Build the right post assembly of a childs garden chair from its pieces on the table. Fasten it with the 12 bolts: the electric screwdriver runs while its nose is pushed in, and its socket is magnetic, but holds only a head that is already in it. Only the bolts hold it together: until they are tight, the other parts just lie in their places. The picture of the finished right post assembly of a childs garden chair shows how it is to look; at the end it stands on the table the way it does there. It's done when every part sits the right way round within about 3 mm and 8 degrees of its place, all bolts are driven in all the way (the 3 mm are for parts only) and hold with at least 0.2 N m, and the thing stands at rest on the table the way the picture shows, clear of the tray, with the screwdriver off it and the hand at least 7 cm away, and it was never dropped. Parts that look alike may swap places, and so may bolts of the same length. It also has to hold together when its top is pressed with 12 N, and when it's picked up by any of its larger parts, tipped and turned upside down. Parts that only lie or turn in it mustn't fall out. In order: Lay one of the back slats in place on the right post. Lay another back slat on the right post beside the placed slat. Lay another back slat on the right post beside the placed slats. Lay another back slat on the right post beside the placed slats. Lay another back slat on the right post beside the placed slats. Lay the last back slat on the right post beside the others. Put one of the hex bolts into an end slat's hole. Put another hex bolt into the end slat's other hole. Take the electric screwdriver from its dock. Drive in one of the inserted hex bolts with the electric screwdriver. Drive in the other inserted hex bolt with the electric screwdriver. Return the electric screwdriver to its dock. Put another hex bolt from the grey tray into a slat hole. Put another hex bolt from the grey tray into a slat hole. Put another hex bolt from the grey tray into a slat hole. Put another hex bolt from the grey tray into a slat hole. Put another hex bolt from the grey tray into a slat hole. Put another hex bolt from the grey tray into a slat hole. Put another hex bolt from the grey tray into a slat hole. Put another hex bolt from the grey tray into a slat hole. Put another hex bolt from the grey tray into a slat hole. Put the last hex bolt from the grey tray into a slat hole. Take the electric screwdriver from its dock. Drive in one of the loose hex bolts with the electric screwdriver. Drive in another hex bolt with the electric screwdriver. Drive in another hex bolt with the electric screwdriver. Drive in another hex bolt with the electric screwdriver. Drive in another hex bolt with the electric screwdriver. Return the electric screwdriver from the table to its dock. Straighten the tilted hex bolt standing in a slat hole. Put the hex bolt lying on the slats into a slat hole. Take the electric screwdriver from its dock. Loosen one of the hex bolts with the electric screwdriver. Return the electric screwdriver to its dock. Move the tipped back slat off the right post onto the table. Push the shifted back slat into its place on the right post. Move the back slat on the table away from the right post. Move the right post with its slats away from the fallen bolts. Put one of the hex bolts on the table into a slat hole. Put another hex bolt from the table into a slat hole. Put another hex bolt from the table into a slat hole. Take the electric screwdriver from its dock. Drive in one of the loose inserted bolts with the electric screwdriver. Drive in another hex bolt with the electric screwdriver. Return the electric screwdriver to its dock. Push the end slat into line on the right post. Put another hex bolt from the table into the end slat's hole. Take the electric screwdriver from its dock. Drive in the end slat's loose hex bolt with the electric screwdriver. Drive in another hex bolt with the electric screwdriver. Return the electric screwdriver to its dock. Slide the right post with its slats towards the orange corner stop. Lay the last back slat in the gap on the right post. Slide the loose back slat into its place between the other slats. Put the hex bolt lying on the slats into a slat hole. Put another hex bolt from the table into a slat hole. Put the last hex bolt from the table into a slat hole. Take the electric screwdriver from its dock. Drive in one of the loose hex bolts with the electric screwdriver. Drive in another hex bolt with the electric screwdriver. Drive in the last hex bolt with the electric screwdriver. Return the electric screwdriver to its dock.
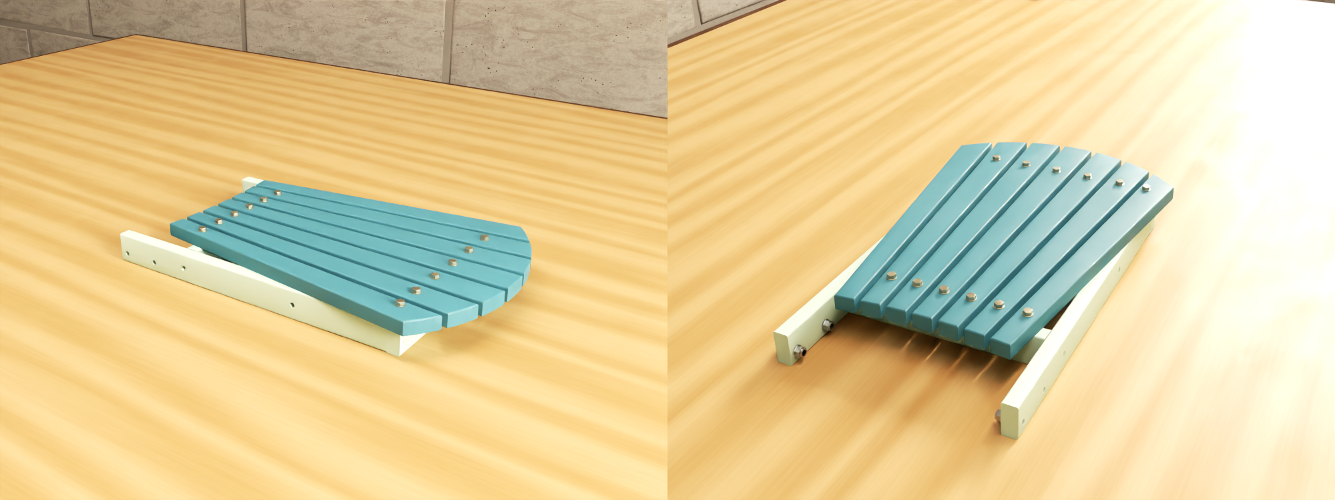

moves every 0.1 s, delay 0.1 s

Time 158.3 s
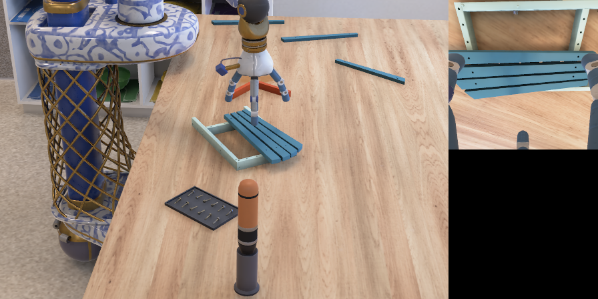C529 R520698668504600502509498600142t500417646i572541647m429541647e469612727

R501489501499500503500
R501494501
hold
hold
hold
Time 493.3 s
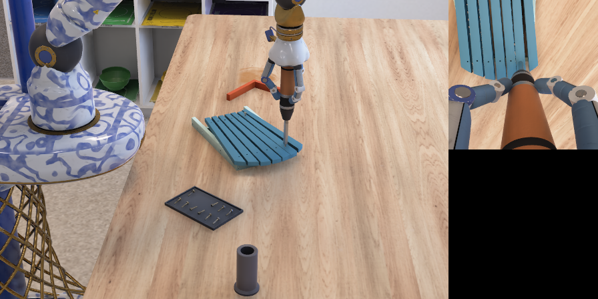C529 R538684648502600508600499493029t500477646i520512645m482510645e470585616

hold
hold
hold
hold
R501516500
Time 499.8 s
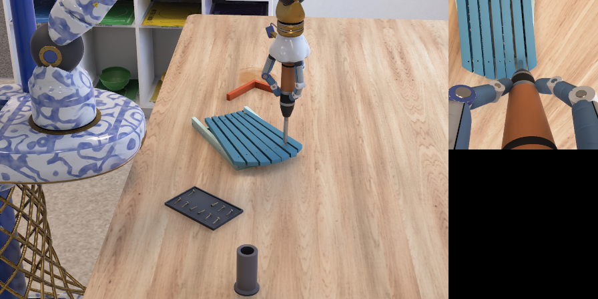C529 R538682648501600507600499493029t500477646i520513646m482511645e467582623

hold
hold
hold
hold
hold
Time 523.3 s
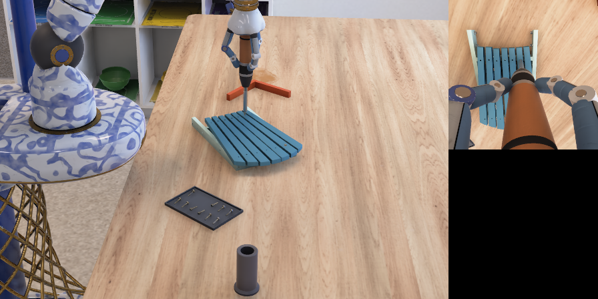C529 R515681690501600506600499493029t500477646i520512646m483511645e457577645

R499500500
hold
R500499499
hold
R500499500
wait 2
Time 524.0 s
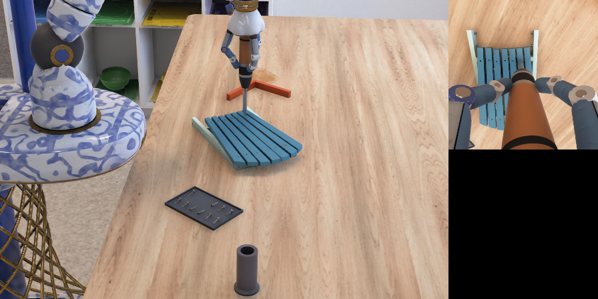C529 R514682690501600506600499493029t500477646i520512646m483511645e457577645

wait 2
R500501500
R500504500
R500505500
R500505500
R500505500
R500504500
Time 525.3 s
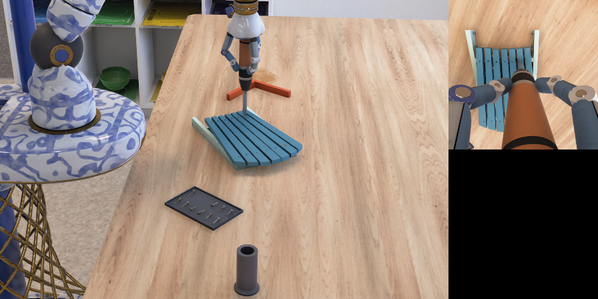C529 R514684690501600506600499493029t500477646i520512646m483511645e458578645

R500507500
R500506500500500499500
R500506500
hold
Ri473482482
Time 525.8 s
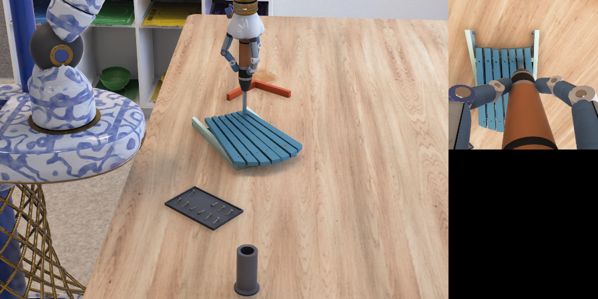C529 R514684690502600506600499493028t500477646i520512646m483510645e458578645

hold
hold
R500506500
R500508500
R501511500
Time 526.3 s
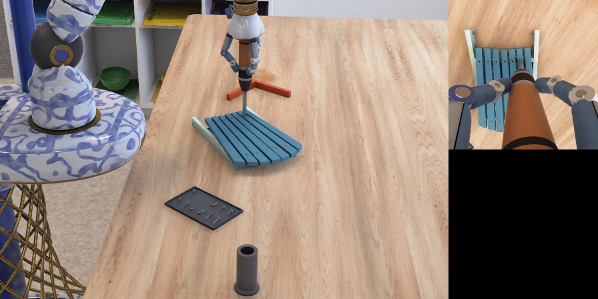C529 R514684690502600506600499493028t500477646i520512646m483510645e458578645

R501512500t500524488i472484482m524485484
R501513500
R501514500
Ri473483483
R500514500
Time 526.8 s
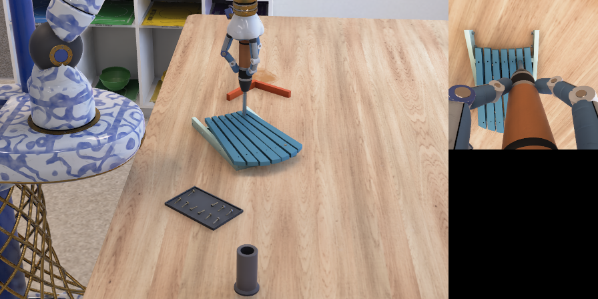C529 R514684690502600506600498493028t500477646i520513646m483510645e459578646

hold
R501514500
R501515500
hold
hold
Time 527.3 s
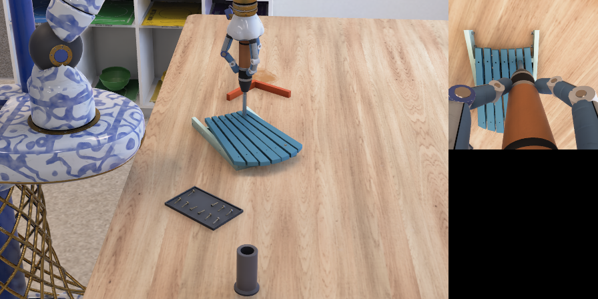C529 R514685690502600506600498493028t500477646i520513646m483510645e459578646

hold
hold
hold
hold
R501515500
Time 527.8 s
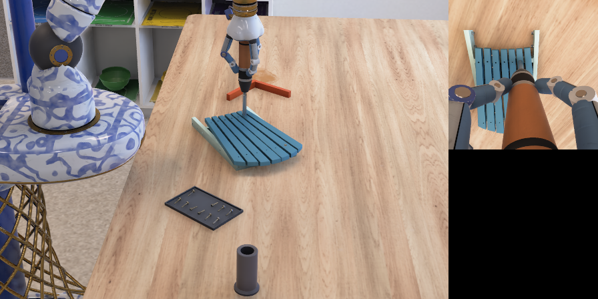C529 R514685690502600506600498493028t500477646i520513646m483510645e459578646

hold
hold
hold
hold
hold
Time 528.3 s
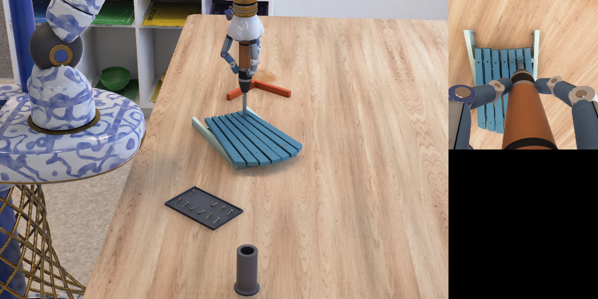C529 R514685690502600506600498493028t500477646i520513646m483510645e459578646

R501515500
hold
hold
hold
hold
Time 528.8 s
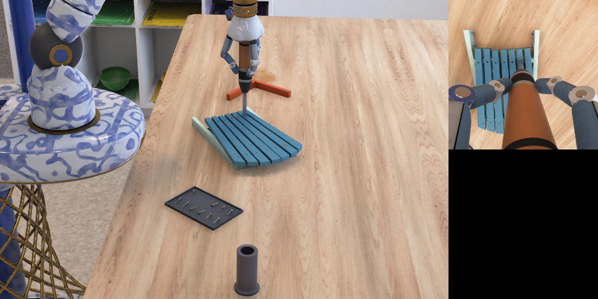C529 R514685690502600506600498493028t500477646i520513646m483510645e459579646

R501515500
R501515500500501500500
hold
hold
hold
hold
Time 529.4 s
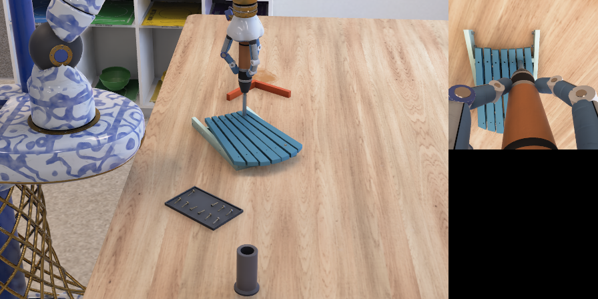C529 R514685690502600505600498493028t500477646i520512646m483510645e459579646

hold
Re500504510
hold
hold
hold
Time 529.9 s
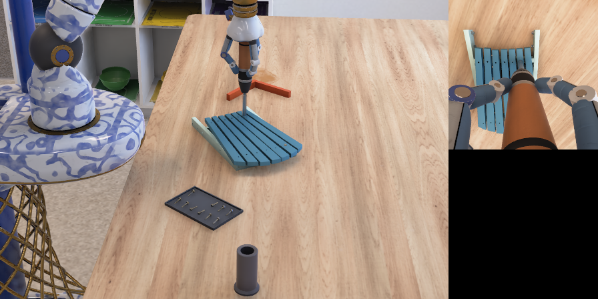C529 R514685690502600506600498493028t500477646i520512646m483510645e458578648

hold
hold
hold
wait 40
R501510500
R501505500
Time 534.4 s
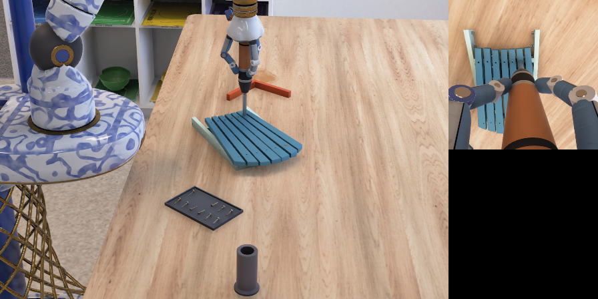C529 R514685690502600506600499493028t500477646i520512646m483510645e457578648

R503502494505500502500
R505501487510500504500
R507502481514500505500
R507504481515500505500
R507505481515500505500
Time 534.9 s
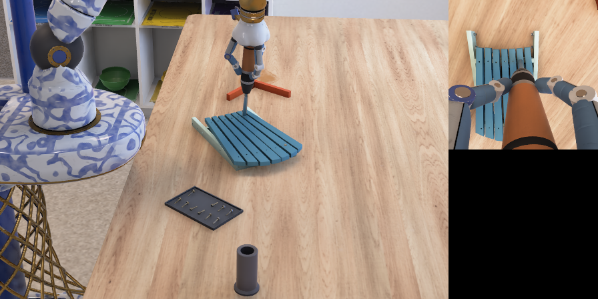C529 R517685685494597522600507494028t500477646i520512646m483510645e461578638

R507506482514500505500
R506505488510500504500
R503502494m524486484
R500497499
R499494501
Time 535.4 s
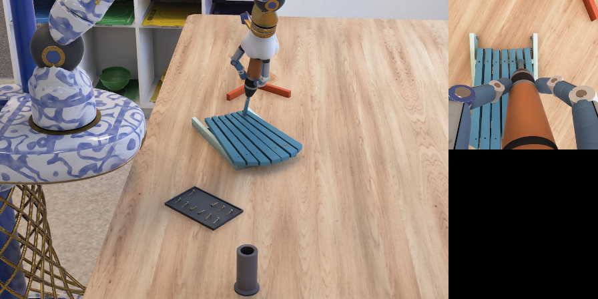C529 R519686680488593535599514495029t500477646i520513646m483510645e466581630

R499489505496500498500
R497486510491500497500
R496485515488500497500
R496486516488500497500
R496487516488500497500i473482482
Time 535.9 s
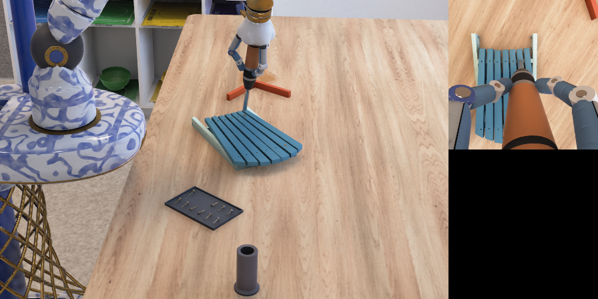C529 R517680685493598521599509494029t500477646i520513646m483510645e460578637

R496487517487500496500
R496488517487500496500
R496489515488500497500
R497489504492500498500
R497488490496500499500
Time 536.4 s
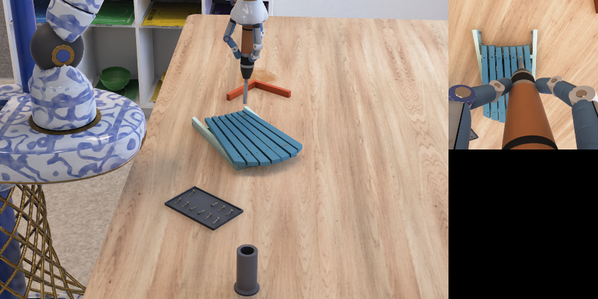C529 R515674691499600501600501493029t500477646i520513646m483510645e456577647

R497485475
R497484467
R497486459501500500500
R497489452
R496493448
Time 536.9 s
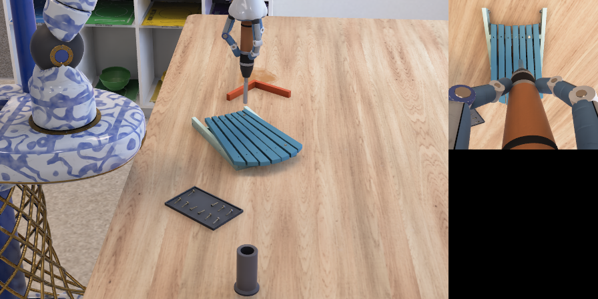C529 R515668673500600501600500493029t500477646i520513646m483510645e449571638

R496497447500500500500
R496498447500500500500
R496498446m525486483
R496498446500500500500
R497499447500500500500
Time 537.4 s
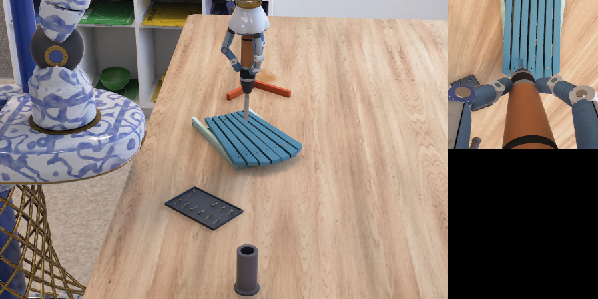C529 R514667648500600502600500493028t500477646i520513646m483510645e444567630

R497499447
R497499447500500500500
R497499446
R497499447500500500500
R497499447
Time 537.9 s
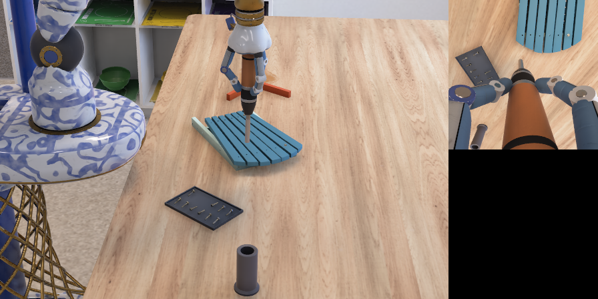C529 R515667617501600503600499493028t500477646i520513646m483510645e442566621

R497498447500500500500
R496498446
R495498447500500500500
R496498447500500499500
R496499447
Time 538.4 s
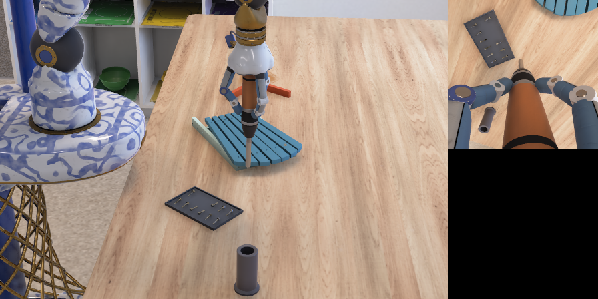C529 R514667590501600504600499493028t500477646i520513646m483510645e445568613

R495499446500501500500
R495500447501501500500
R496499447
R496499447500500499500t500523489
R495498448
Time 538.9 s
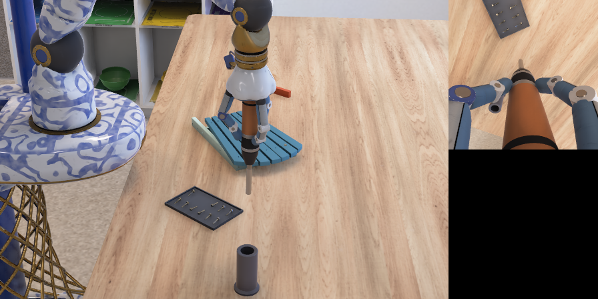C529 R514667564501600506600499492028t500477646i520513646m483510645e450572604

R495499449i473482482
R496499451
R496500454500500499500
R497500459
R497500464
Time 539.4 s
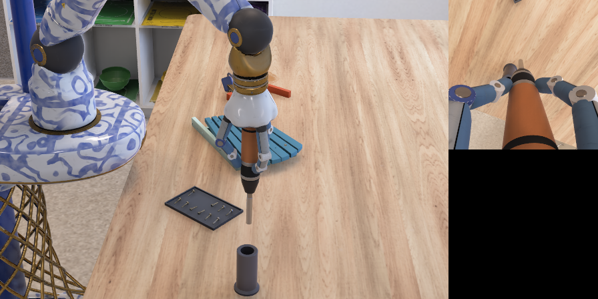C529 R513668537502600507600498492028t500477646i520512646m483510645e456583588

R498499469
R498499473
R498500477
R499500482
R499499489
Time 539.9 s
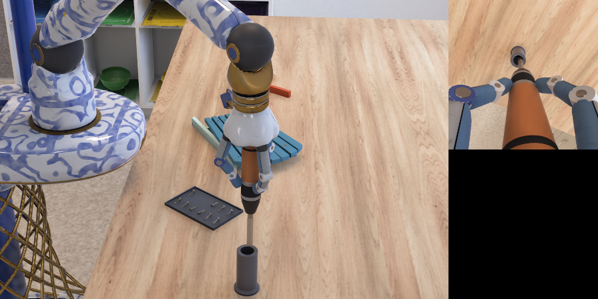C529 R513668523502600507600498492028t500477646i520512646m483510645e458590580

hold
hold
hold
hold
hold
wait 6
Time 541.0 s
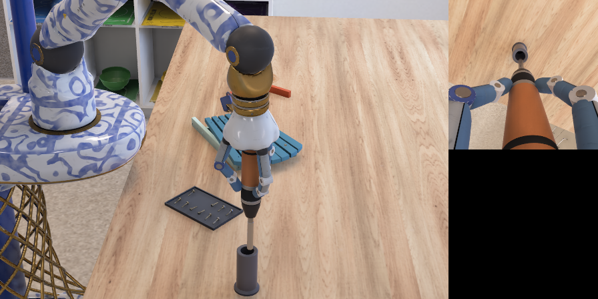C529 R513668522503600506600498492028t500477646i520512646m484510645e458591579

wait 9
R499501502
R497507506
R496514507
R497520505
R499523501
R500523500
